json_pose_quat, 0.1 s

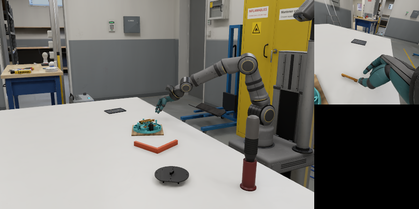R 483 -315 55, 57 2 -82, -2 -100 -4, 7, tips 13 26 104, 13 53 105, 5 37 62. Base. Camera 1077 1048 448, -39 -89 -23, -92 40 -1
{"arm": {"position": [0.483, -0.315, 0.055], "rotation": [0.015, -0.954, 0.014, -0.298], "gripper": 0.007, "thumb": [0.013, 0.026, 0.104], "index": [0.013, 0.053, 0.105], "middle": [0.005, 0.037, 0.062]}, "base": [0.000, 0.000, 0.000]}

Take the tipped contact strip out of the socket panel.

{"arm": {"position": [0.483, -0.316, 0.069], "thumb": [0.013, 0.025, 0.104], "middle": [0.005, 0.036, 0.061]}}
